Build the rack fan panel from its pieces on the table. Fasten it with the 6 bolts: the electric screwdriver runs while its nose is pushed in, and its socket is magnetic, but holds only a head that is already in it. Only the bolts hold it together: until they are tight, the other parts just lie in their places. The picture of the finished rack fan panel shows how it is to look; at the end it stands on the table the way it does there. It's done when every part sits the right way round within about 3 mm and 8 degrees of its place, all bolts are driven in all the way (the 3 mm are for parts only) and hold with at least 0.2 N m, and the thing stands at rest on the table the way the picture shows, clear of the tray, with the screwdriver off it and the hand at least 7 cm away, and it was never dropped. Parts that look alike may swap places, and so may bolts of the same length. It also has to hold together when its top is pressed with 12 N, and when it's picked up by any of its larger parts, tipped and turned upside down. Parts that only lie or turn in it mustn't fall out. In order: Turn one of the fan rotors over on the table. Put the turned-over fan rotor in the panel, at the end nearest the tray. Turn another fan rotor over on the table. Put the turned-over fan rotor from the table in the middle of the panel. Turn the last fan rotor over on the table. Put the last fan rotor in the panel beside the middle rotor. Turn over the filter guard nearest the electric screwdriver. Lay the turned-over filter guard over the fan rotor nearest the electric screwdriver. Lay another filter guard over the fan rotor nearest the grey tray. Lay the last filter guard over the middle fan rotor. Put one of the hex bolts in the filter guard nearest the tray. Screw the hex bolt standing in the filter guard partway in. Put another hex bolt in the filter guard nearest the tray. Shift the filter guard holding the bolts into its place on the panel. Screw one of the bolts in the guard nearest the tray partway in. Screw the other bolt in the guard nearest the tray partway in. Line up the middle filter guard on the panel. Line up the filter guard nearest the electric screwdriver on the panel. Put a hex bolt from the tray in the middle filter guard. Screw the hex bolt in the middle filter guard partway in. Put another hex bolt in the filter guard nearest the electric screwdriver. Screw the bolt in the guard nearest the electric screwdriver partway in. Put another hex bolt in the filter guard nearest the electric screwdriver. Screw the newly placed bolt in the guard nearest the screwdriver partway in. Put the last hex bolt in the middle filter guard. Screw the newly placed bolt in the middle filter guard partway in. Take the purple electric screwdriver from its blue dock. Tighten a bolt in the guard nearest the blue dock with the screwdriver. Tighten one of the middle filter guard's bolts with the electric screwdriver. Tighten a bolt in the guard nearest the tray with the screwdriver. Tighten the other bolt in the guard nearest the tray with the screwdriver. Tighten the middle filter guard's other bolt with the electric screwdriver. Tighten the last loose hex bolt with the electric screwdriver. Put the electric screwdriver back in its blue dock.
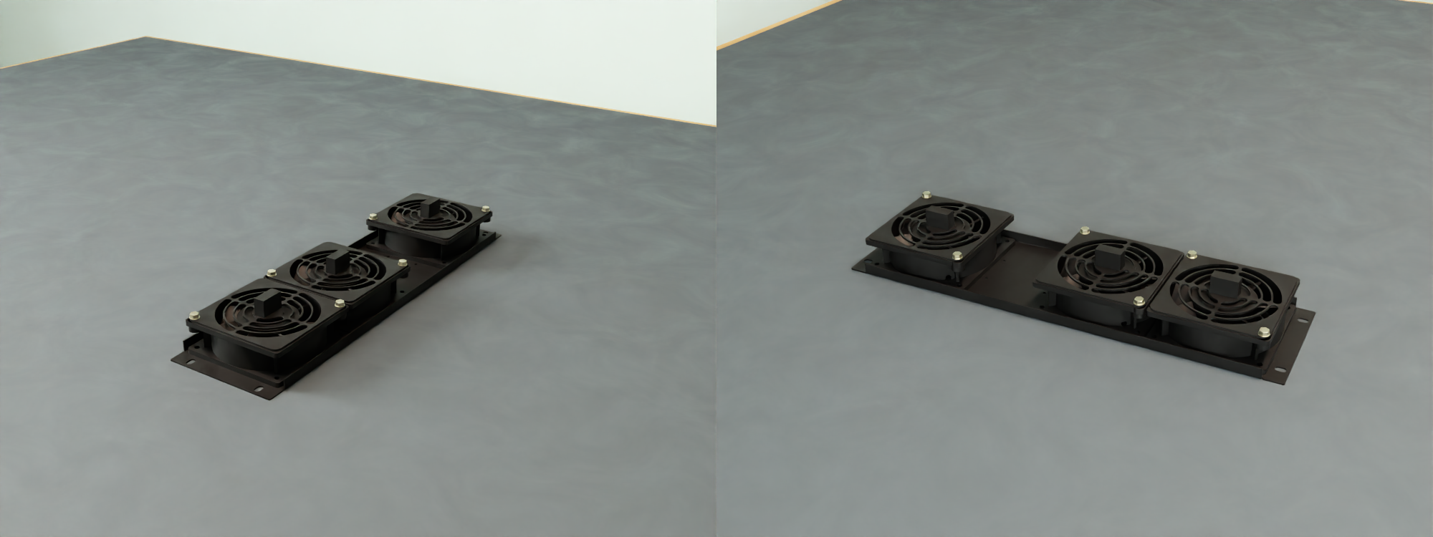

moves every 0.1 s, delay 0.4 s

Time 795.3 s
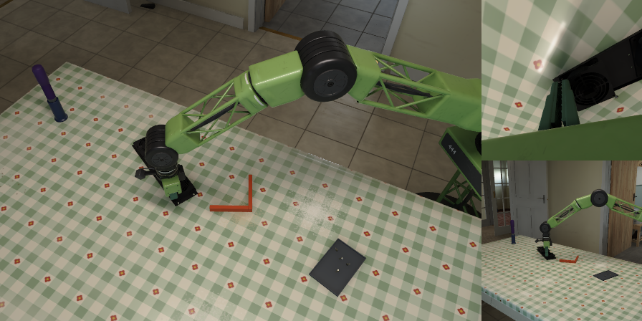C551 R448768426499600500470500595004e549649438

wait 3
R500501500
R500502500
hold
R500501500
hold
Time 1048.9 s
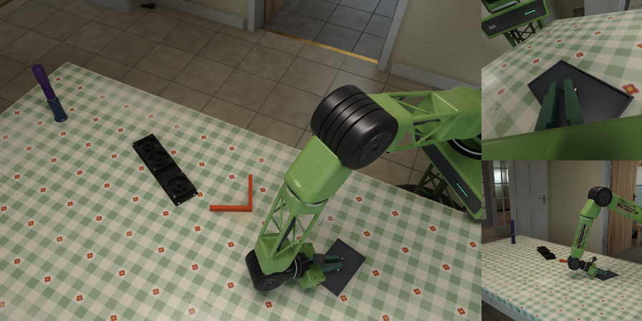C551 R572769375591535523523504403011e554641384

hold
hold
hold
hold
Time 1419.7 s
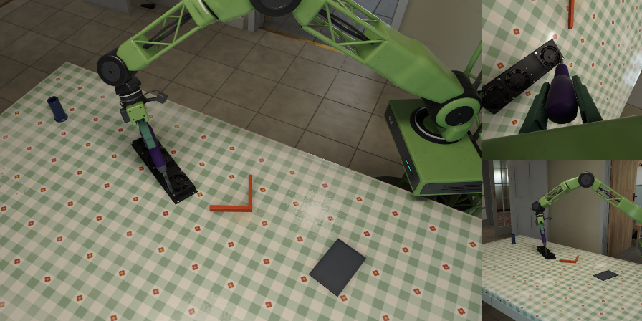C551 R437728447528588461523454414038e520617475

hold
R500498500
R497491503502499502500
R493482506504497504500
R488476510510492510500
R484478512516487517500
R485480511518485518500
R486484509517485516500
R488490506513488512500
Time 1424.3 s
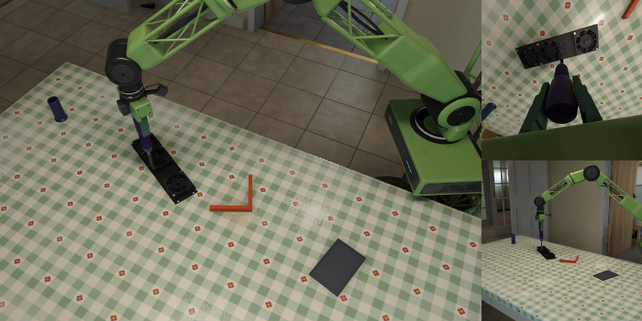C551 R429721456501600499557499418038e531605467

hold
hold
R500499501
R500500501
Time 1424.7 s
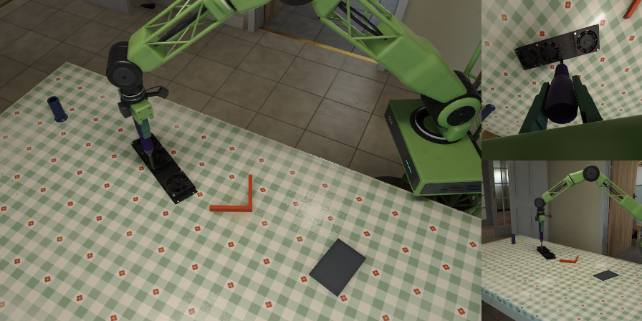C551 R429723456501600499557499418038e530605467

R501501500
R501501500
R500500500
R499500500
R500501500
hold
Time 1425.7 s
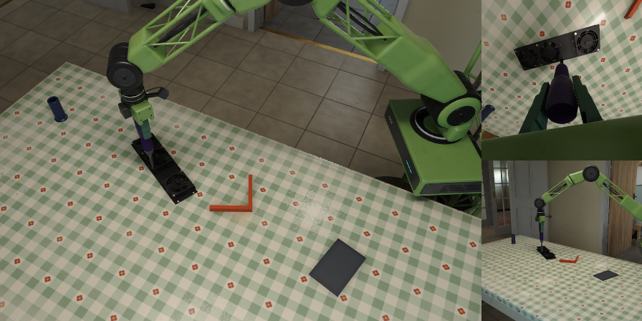C551 R429724457501600499557499418038e530606467

hold
R499502500
hold
hold
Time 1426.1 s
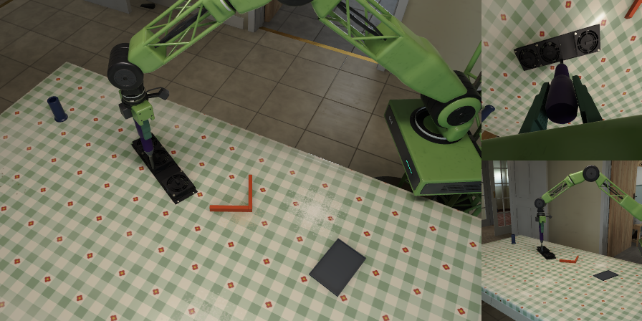C551 R429724457501600499557499418038e530606467

R500502500
R500503500
hold
hold
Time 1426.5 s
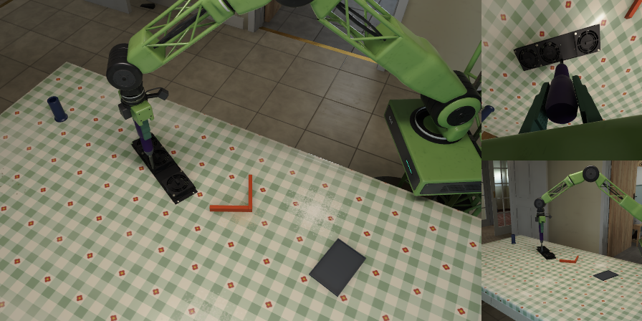C551 R429725457502600499557498418038e529606467

R500503500
hold
hold
R500502501
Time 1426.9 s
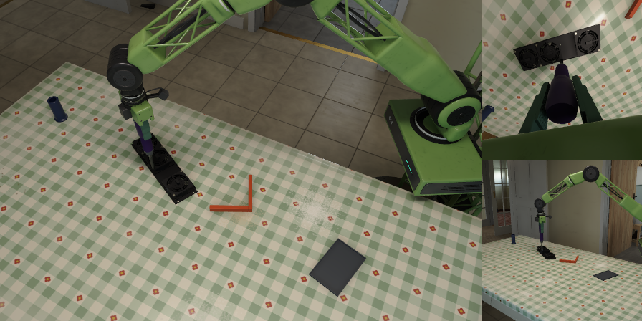C551 R429725457502600499557498418038e529606467

hold
R500503500
R500503500501500500500
R500503500
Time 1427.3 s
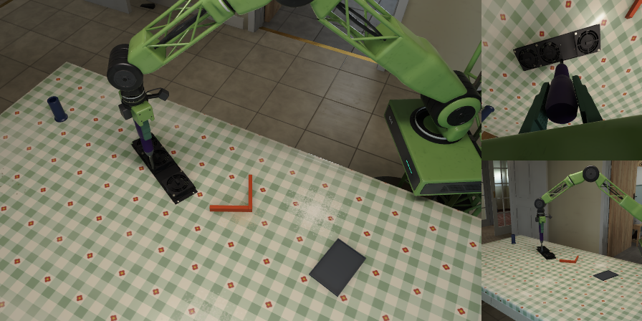C551 R429725457501600499557498418038e529606467

hold
R499503500
R500504500
hold
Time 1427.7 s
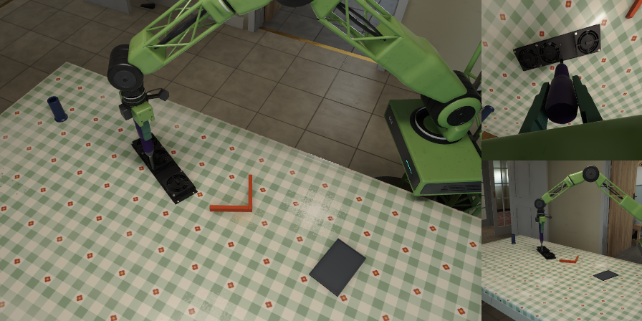C551 R429725457501600499557499418038e529606467

R500503501
hold
hold
hold
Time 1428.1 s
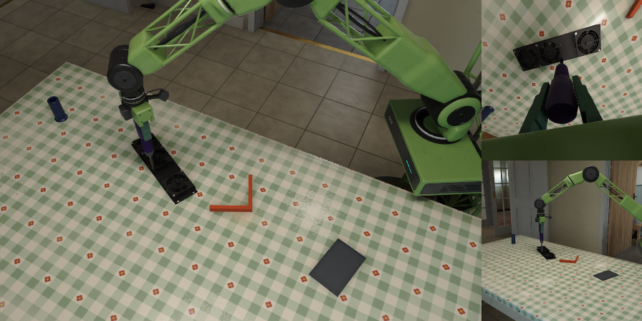C551 R429726457501600499557499418038e529607467

hold
hold
hold
hold
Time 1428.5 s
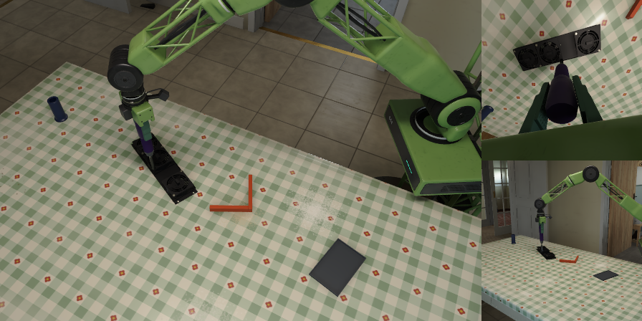C551 R429726457501600499558498419038e529607467

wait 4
R500501500
R500499500
R497499503499500499500
R494500508496500497500
R491501511494500496500
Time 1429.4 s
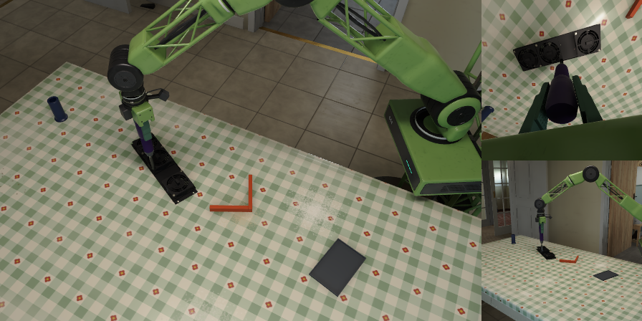C551 R429726457501600499557498418038e529606467

R491501513494500496500
R490502514494500495500
R491502515493500495500
R491503515492500495500
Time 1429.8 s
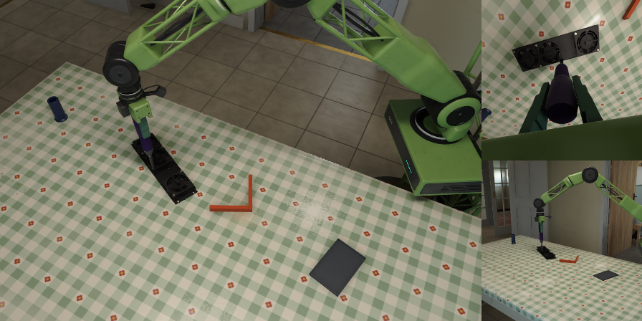C551 R428725459505600494557492418038e528608469

R491503514493500495500
R490504514493500494500
R490504514493500494500
R490504513493500495500
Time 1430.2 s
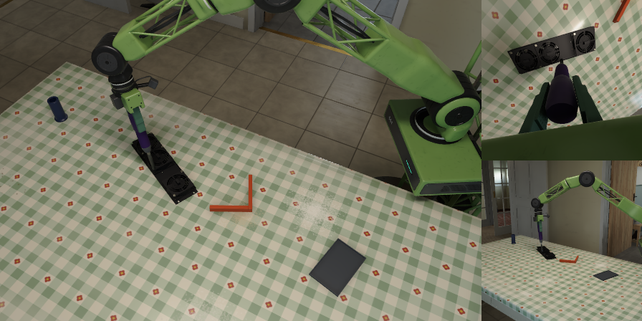C551 R424726464515597481556476421038e522616477

R491504510494500496500
R493503508495500496500
R495501506496500497500
R496498505497501499500
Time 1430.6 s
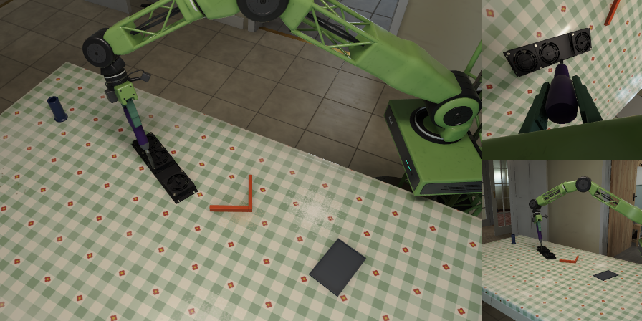C551 R421728469523592470553462424038e514626485

R498496503
hold
hold
hold
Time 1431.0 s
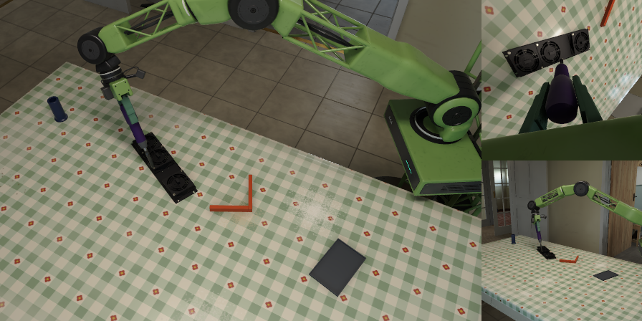C551 R418729473528588462550453428038e510635489

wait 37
R499493501501500500500
R497483503503500501500
R496477501509500505500
R497478496518501511500
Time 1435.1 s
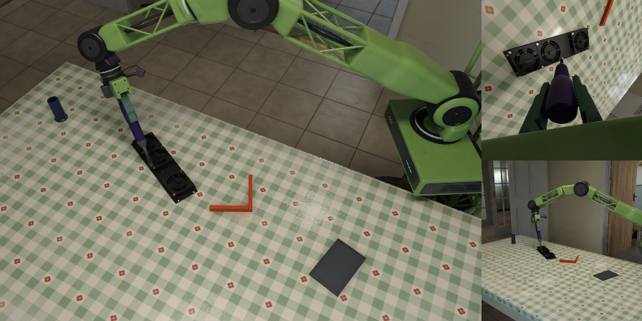C551 R417729473528588461550452428038e510635490

R498480491522500515500
R498482491520499515500
R497487495515499512500
R498490496510499509500
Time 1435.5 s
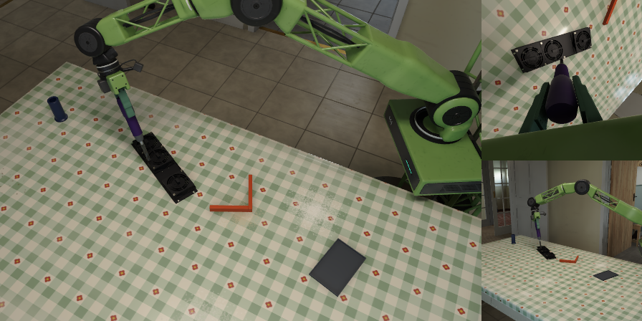C551 R416723474523593470552462423038e511632489

R500493498505499505500
R501496499502500502500
hold
R500499500
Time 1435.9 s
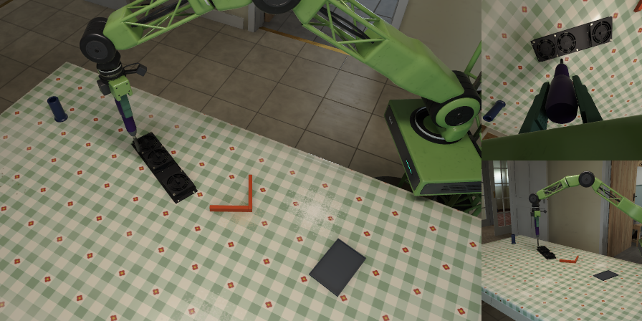C551 R415717471506600495557492418038e521616477

hold
hold
hold
hold
hold
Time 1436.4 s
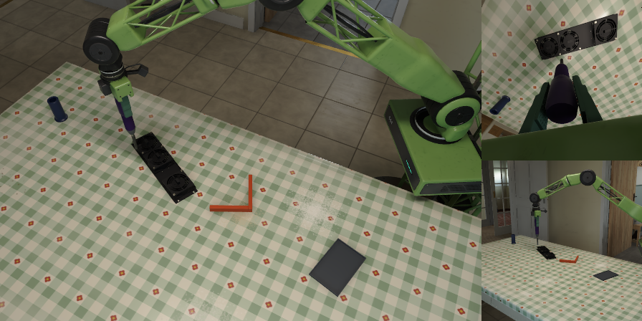C551 R415715470502600500557499418038e523613475

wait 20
R500499500
R503504503
R507509508
R508512509
R506512505
R504511502
R502508501
R500504501
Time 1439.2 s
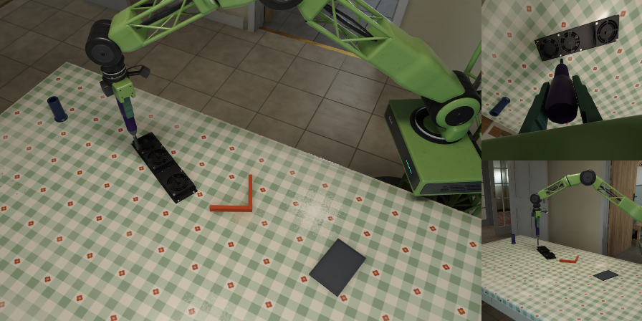C551 R416717471501600500557499418038e524613476

hold
R500499500
hold
hold
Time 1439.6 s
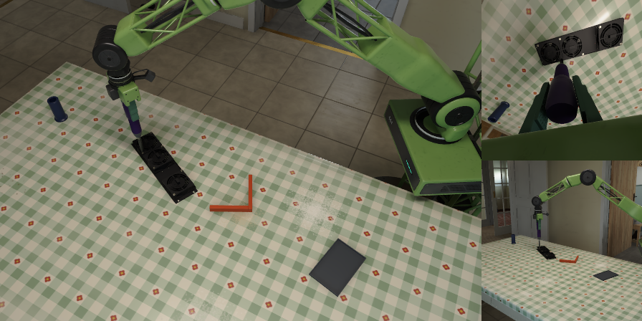C551 R418723473501600500557499418038e524613477

hold
R500499499
R500500498
R499500498
R499500499
R499500499
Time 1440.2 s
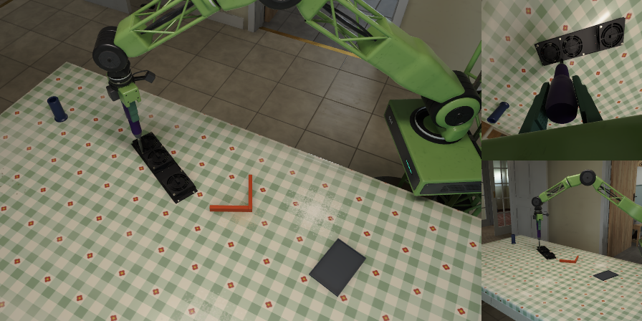C551 R418723473502600500557499418038e523613477

R499500499
R499501500
R500501500
R500500500
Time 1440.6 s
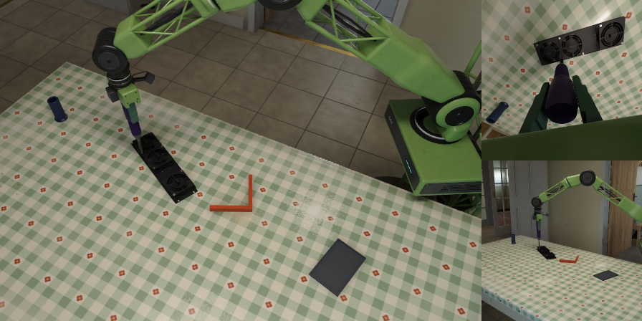C551 R418724473502600500557499418038e523614476

R500501499500500501500
hold
R500501500
R499502501
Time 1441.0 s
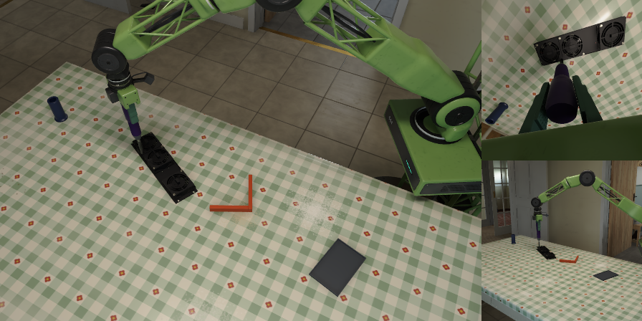C551 R418724473502600500557499418038e522614476

hold
hold
R500501499
hold
